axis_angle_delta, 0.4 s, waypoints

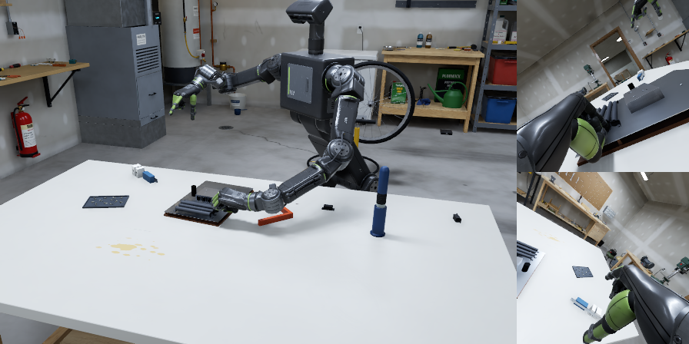R 520 -239 1018, 33 9 -94, 91 24 34, 72, tips 15 -12 123, 15 106 123, 6 43 75, -10 40 66, -21 39 59. L 598 202 788, 33 -58 -75, -51 56 -65, 0, tips 21 -44 80, 17 -47 124, 6 -43 75, -10 -40 66, -23 -39 60. Base. Camera 1254 1468 1476, -51 -78 -36, -84 54 0

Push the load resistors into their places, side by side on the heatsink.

right position: 0.1 0.0 -0.1; rotation: -0.31 0.94 -0.12 0.1; gripper: 7.2; thumb: 0.0 0.0 0.0; index: 0.0 0.1 0.0; middle: 0.0 0.0 0.0; ring: 0.0 0.0 0.0; little: 0.0 0.0 -0.1
left position: 0.0 0.0 0.4; rotation: -0.06 0.98 -0.17 0.1; gripper: 0.0; thumb: 0.0 0.0 0.0; index: 0.0 0.1 0.0; middle: 0.0 0.0 0.1; ring: 0.0 0.0 0.0
base: 0.0 0.0 0.0
